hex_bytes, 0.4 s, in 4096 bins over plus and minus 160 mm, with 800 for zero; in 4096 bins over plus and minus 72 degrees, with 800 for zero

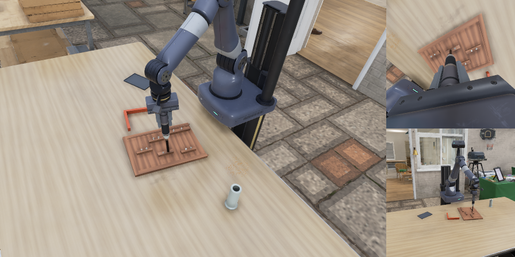R -50 698 777, 10 99 2, -97 10 -22, 30. Base. Camera 1641, 6 68 73, 100 -8 0

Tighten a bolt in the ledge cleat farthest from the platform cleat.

7CCA2782F9A682E802FE1800800800
